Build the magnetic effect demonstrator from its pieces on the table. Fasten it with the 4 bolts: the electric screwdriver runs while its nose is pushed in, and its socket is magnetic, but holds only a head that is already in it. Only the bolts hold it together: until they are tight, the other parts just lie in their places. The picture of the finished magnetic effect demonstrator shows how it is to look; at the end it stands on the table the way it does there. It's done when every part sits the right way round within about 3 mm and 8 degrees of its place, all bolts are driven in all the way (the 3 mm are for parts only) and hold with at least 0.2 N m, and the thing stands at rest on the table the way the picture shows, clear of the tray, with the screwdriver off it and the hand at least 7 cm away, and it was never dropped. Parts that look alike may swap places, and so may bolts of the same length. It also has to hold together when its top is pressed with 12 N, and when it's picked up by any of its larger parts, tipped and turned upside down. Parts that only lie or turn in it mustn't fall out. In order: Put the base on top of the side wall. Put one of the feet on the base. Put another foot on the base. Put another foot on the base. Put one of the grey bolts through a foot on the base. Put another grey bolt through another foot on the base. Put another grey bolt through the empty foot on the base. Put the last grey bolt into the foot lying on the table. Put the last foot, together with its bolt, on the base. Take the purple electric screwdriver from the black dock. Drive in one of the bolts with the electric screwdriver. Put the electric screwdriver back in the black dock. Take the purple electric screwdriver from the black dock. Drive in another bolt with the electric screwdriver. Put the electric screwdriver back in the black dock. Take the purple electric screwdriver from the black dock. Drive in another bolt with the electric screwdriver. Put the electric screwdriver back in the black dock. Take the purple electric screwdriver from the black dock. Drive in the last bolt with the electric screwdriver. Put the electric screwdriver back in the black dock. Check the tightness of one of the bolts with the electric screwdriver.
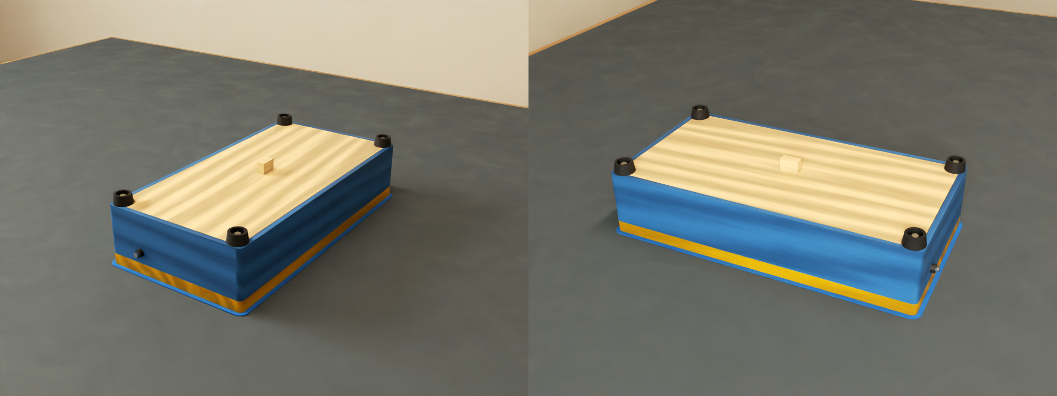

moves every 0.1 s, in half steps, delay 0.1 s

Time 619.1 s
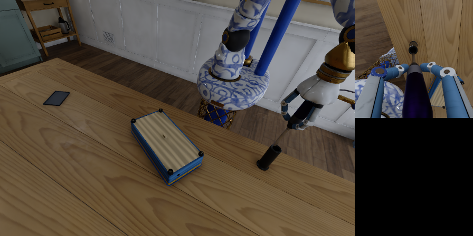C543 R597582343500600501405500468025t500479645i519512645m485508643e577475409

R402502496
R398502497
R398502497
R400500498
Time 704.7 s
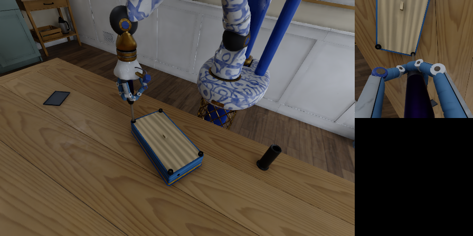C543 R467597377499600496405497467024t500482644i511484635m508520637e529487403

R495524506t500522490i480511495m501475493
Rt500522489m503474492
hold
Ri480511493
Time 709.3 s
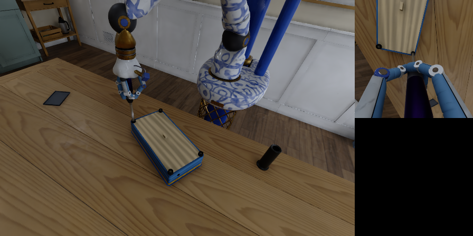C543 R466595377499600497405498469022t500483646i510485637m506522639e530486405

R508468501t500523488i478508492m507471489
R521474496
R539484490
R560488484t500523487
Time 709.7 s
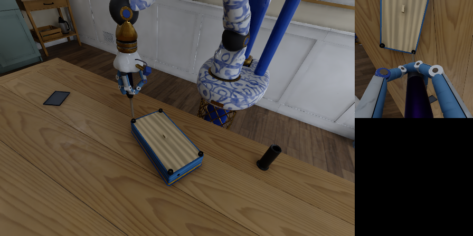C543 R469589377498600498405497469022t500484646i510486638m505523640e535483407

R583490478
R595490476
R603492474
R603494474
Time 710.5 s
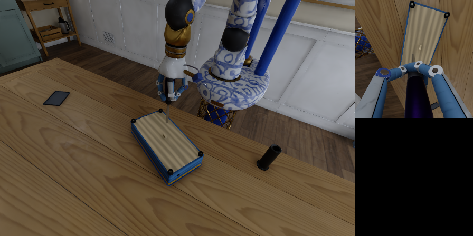C543 R509586366497600498405496469021t500484646i510487638m505523640e556473415

R603488476
R603490474
R603490476
R605490479
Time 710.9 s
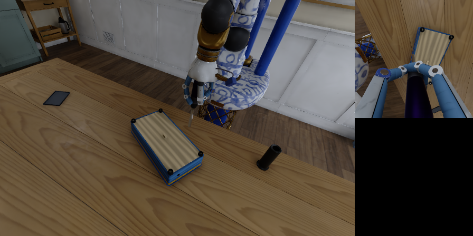C543 R530584361497600498405496469021t500484646i509487638m505523640e563471420

R605490479
R605492477
R603494476500500500500
R603494476
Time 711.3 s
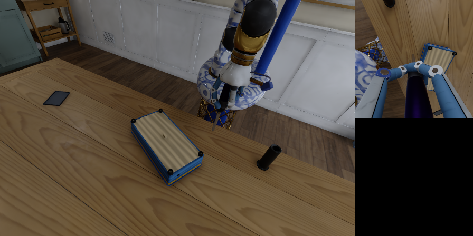C543 R553583356496600498405496469021t500484646i509487638m505523640e567471421

R601490474
R601488474
R599490474
R599492476
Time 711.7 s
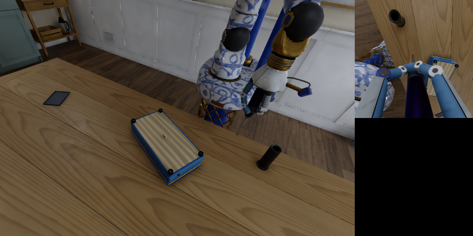C543 R575581350496600498405495469021t500484646i509487638m505523640e571472417

R599496478i479506490
R593496479498500500500
R580498482
R562498486
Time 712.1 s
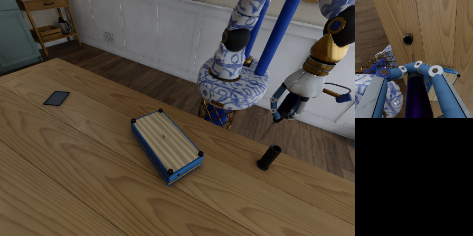C543 R595580345495600498405495469021t500484646i509487638m505523640e576474411

R541496490
R523496494
R510496497
hold
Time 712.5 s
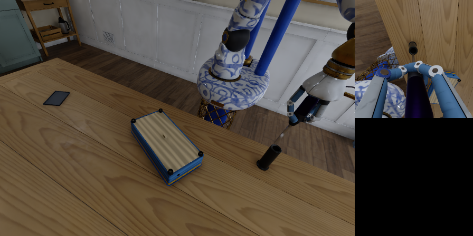C543 R603580343496600498405495469021t500484646i509487638m505522640e578475409

hold
hold
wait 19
R500500500
R500510496
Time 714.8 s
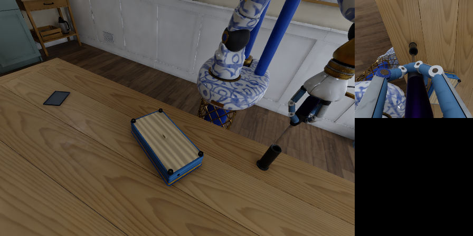C543 R603580343496600497405495469021t500484646i509487638m505522640e578475409

R503520490500500498500
R503532490
R501540492
R498554496
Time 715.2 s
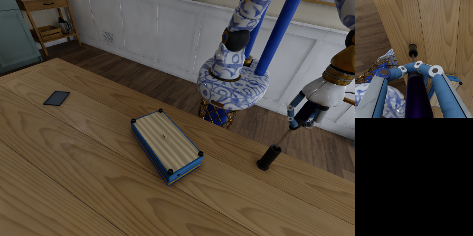C543 R603585341497600498405496469021t500484646i509487638m505522640e579477404

R498564498
R500572500500500500500
R500570502
R500560502
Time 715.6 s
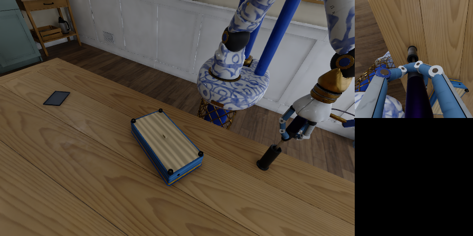C543 R603600341497600498405496469021t500484646i509487638m505522640e582482396

R500548502
R500534500
R502522500
R502514500
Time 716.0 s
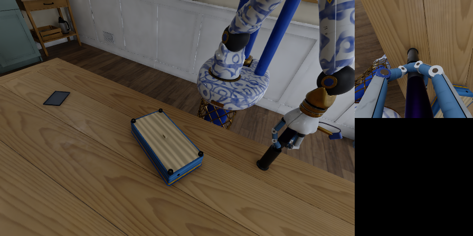C543 R603610341497600498405496469021t500484646i509487638m505522640e584485391

R500510500
R500506500
hold
R500500498
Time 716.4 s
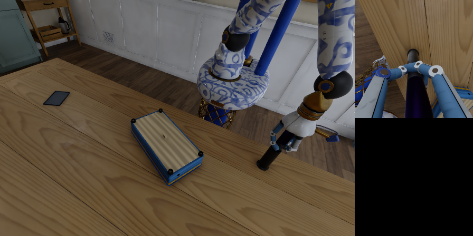C543 R603612341497600498405496469021t500484646i509487638m505522640e585486390

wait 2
R500500498i480505491m509472488
Rt500517490i485507494m504475491
Rt500502497i498515503m491483501
Rt500489500i513523507m476492506
Rt500487501i517526509m472494507
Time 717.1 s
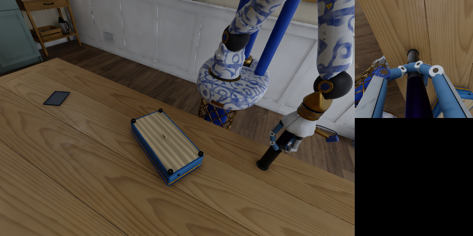C543 R603612341497600497405496469022t500482646i512490639m500523641e585486390

Rt500487501i519527508m471494506
Rt500494501i511516503m474494504
Ri503506501m484496501
Rt500499500i500501500m496498500
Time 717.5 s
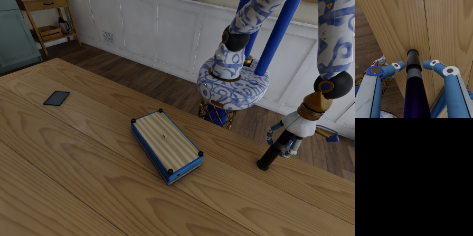C543 R604612341497600498405496469049t500470647i528517647m469516647e585486390

Rt500493500i504501500m498502500
Rt500491500i507503500m499504500
hold
hold
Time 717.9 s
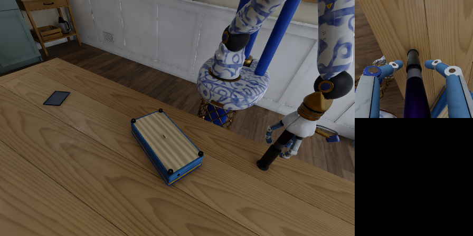C543 R603612341497600498405496469060t500462647i533519647m467519647e585486390

Rm499501499
hold
R500490500
R500476500
R500454500
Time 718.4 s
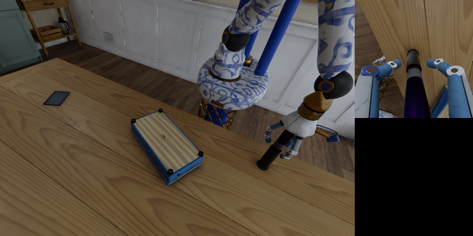C543 R604610341497600498405496469063t500461647i534520647m466519646e584485391

R500434500
R500418500
R500410500
R500418500
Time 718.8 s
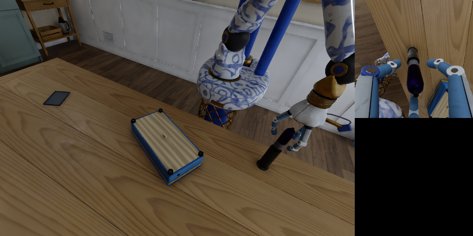C543 R604596341497600497405496469063t500461647i534520647m466519646e581479401

R500432500502500500500
R500448500
R500466500
R500482500
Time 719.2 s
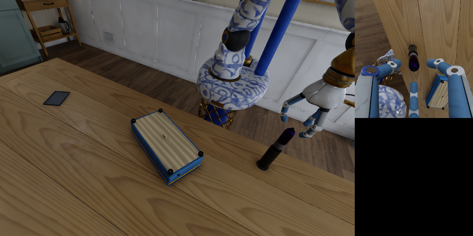C543 R604582341497600498405496469063t500461647i534520647m466519646e579476406

hold
hold
hold
hold
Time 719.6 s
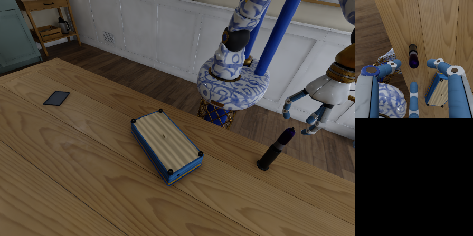C543 R604581341497600498405496469063t500461647i534520647m466519646e579476407

hold
hold
hold
hold
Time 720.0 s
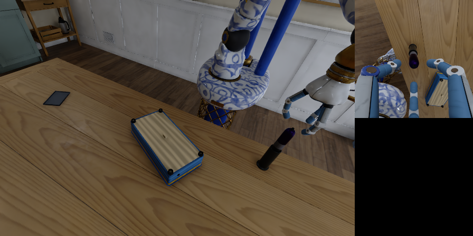C543 R604581341497600498405496469063t500461647i534520647m466519646e579476407

hold
hold
hold
hold
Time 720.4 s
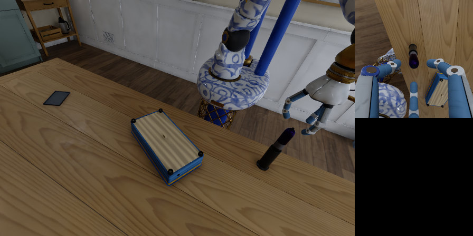C543 R604581341497600498405496469063t500461647i534520647m466519646e579476407

done
